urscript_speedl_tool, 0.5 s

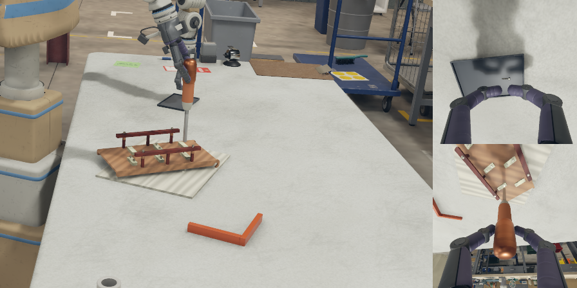R -25 491 1742, 43 90 -5, 14 -2 99, 29, tips 0 -23 145, 0 22 145. L -45 700 2296, 1 100 0, 38 0 92, 8, tips 0 13 130, 0 -12 131. Base. Camera 739, 3 36 93, 100 -9 0

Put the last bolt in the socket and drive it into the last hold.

speedl(in_tool([0.000, 0.000, 0.000, 0.00, 0.00, 0.00]), a=5) # right
rq_move(227) # right
set_thumb([0.000, 0.000, 0.000]) # right
set_index([0.000, 0.000, 0.000]) # right
speedl(in_tool([0.001, -0.001, 0.008, 0.01, 0.01, 1.51]), a=5) # left
rq_move(238) # left
set_thumb([0.000, 0.000, 0.000]) # left
set_index([0.000, 0.000, 0.000]) # left
set_base([0.000, 0.000, 0.000])
